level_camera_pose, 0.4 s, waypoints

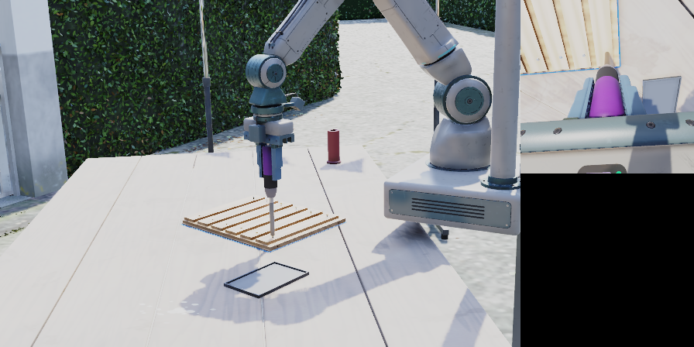R 4 406 1569, 0 100 0, 70 0 -72, 31. Base. Camera 574, -1 25 97, 100 4 0
R501602642500600500570500428031 B500500500

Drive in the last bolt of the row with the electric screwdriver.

R501603642500600500570500428001
